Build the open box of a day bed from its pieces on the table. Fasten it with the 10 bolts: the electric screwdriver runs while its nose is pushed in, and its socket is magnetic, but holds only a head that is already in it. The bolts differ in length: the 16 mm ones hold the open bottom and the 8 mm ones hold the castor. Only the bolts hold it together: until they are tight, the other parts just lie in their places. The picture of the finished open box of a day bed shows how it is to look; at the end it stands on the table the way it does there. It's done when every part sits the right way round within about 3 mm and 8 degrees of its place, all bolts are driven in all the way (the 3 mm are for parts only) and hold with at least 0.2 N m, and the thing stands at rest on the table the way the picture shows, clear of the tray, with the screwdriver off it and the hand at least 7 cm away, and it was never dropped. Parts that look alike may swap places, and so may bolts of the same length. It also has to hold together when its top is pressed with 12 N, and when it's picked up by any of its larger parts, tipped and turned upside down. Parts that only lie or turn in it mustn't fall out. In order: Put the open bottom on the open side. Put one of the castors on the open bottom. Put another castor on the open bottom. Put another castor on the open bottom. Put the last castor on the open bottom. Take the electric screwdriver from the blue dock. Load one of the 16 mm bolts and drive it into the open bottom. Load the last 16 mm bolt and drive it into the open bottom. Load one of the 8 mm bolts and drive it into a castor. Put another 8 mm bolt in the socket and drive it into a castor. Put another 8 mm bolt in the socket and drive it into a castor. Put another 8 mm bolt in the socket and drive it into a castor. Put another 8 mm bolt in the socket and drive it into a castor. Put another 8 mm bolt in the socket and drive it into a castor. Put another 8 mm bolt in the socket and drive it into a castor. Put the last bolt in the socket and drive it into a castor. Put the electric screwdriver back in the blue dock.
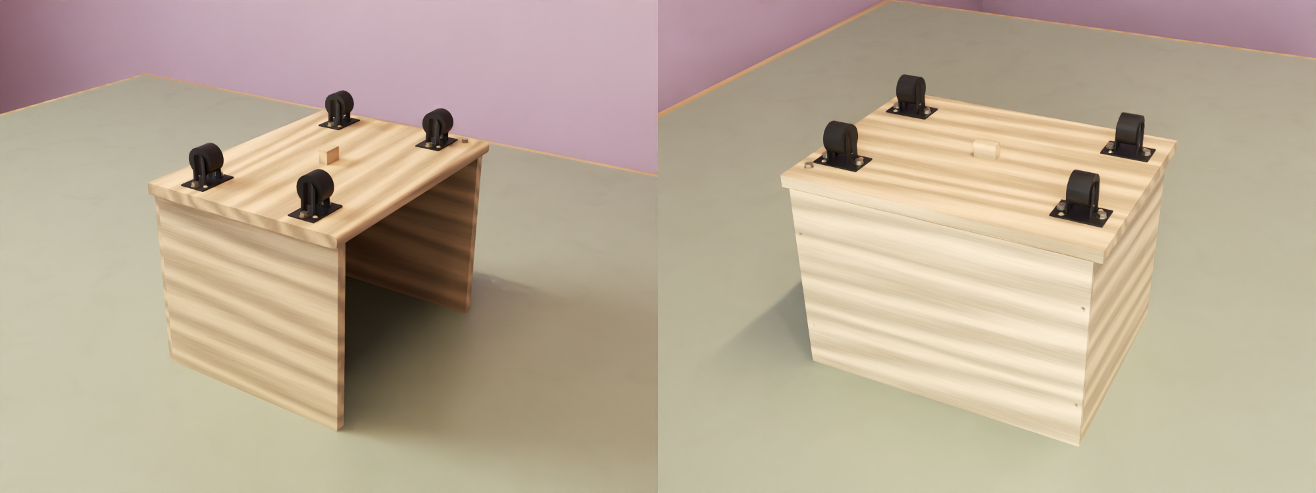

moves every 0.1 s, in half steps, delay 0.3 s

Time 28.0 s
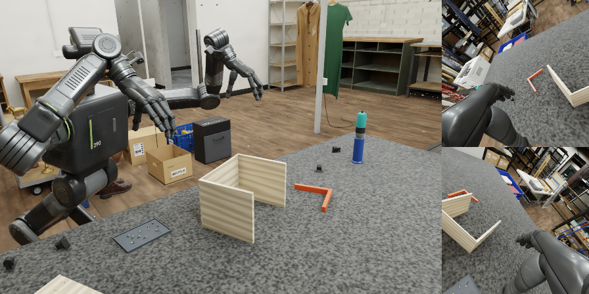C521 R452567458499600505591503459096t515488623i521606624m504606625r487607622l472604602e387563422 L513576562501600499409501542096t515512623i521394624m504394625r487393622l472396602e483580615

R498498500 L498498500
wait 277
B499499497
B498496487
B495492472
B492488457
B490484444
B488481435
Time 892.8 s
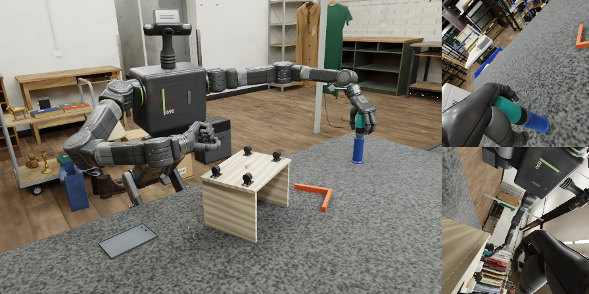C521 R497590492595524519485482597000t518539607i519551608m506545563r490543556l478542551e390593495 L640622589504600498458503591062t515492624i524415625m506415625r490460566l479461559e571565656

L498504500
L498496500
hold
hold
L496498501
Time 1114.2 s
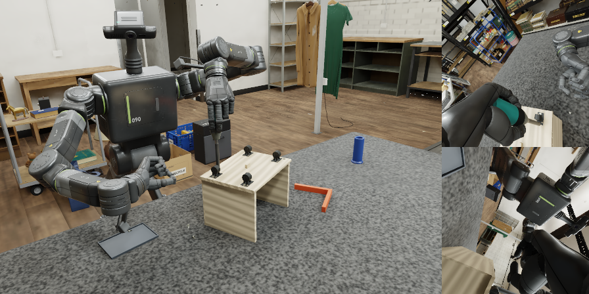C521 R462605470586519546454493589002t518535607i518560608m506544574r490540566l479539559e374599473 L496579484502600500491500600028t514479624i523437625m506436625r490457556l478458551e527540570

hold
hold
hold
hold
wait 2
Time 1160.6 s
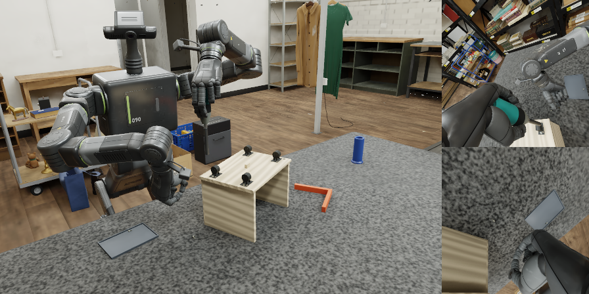C521 R465619473551551569442580484000t518540606i519552608m506544566r490542559l478541554e385583470 L490567481501600499522501597028t515480624i523437625m506437625r490457557l478458551e523542565

R493462506553548527500 Lt501475493
R493466506555544526500
R495468507559544526500
R496470509561542525500
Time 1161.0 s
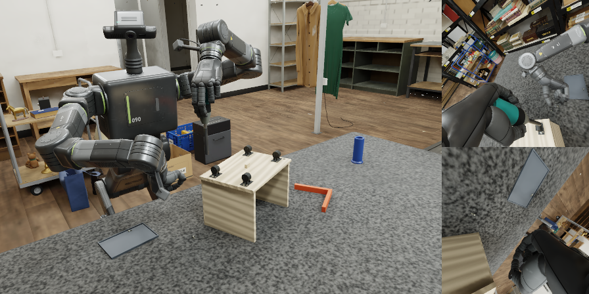C521 R466611473568538563432566533000t518540606i519552608m506544566r490542559l478541554e384583470 L490567481501600499522501597028t515480624i523437625m506437625r490457557l478458551e523542565

R496470509563538523500e474526504
R495468507564534520500
R497468507557528518500
R497468505541518511500
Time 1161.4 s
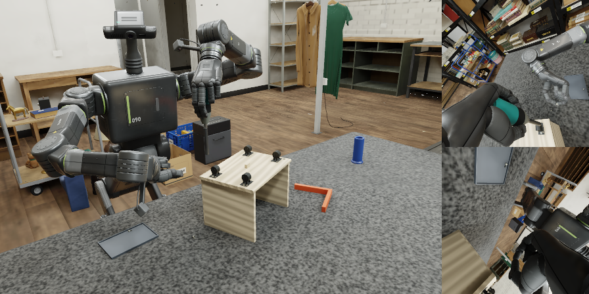C521 R466604473579529554439534572000t518540606i519552608m506544566r490542559l478541554e380587470 L490567481501600499522501597028t515480624i523437625m506437625r490457557l478458551e523542565

R499472504524510505500
R499482504511504502500
hold
hold
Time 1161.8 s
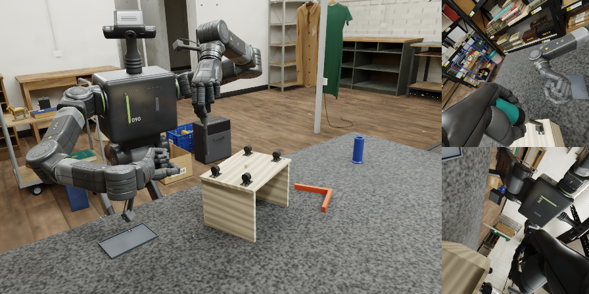C521 R466598473586521547453497588000t518540606i519552608m506544566r490542559l478541554e375591471 L490567481501600499522501597028t515480624i523437625m506437625r490457557l478458551e523542565

L495492503500504500500
L484488500500516500500
L473482498500528500500
L468480495500534500500
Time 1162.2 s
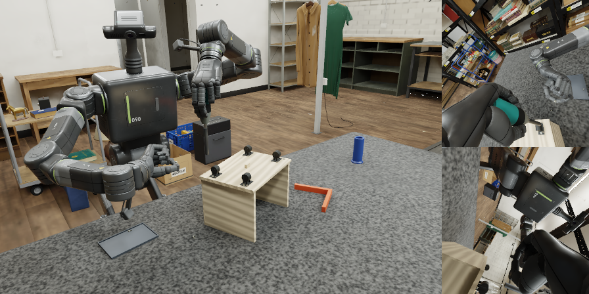C521 R466596473586519546454492589000t518540606i519552608m506544566r490542559l478541554e374592471 L490567481501600499522501597028t515480624i523437625m506437625r490457557l478458551e523542565

L468478495500536500500
L468478495500536500500
L468480495500536500500
L466478495500534500500e471494474
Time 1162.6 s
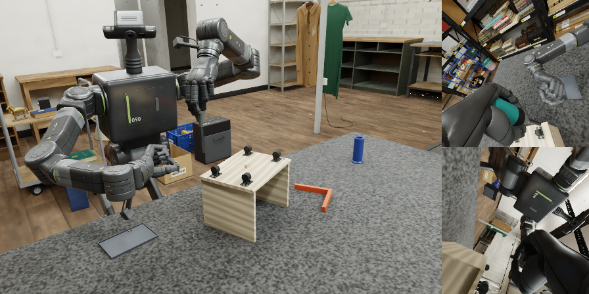C521 R466597473586519546454492589000t518540606i519552608m506544566r490542559l478541554e374592471 L487565479501600499536501593028t515480624i523437625m506437625r490457557l478458551e521542562

Re504498499 L467478497500534500500
L467476499498534500500e468490475
Re501514494 L469486499500536500500
R502490500 L468474495498536498500
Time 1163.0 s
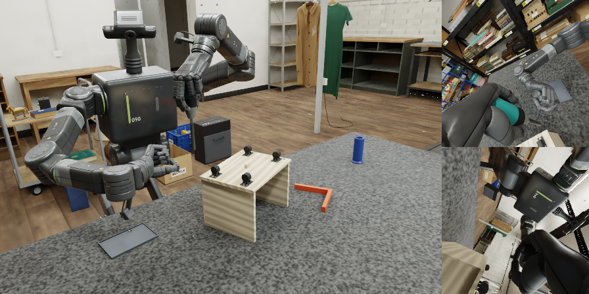C521 R466597473586519546454492589000t518540606i519552608m506544566r490542559l478541554e374591471 L481562476501600499557501582028t515480624i523437625m506437625r490457557l478458551e516542556

L469484497500532498500
L472486496500528500500e465488479
Re504498501 L478494501500524500500
L482498502500522500500e474498485
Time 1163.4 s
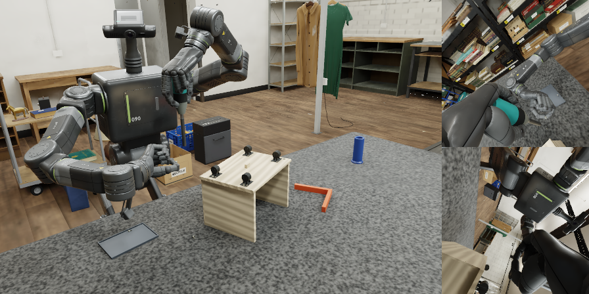C521 R466597473586519546454492589000t518540606i519552608m506544566r490542559l478541554e374592471 L476559473500600498575501566028t515480624i523437625m506437625r490457557l478458551e509541551

Re501516496 L486510501500518500500
L491504498e490500494
Re499514494 L495522503
L499514504e511504504
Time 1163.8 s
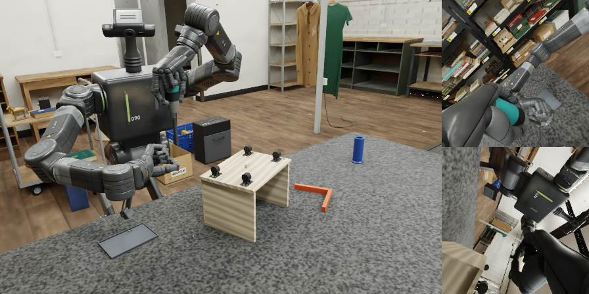C521 R466597473586520546454492589000t518540606i519552608m506544566r490542559l478541554e374591471 L471558472500600498585501552028t515480624i523437625m506437625r490457557l478458551e503541547

L501522506500500500500
L501508504
L499508506
L501508506t500475493
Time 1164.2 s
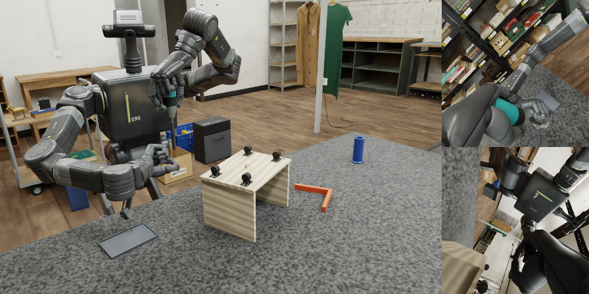C521 R466597473586519546454492589000t518540606i519552608m506544566r490542559l478541554e374592471 L470562471500600498588501548028t515480624i523437625m506437625r490457557l478458551e503543546

L501504504
L501502504
L501498504
hold
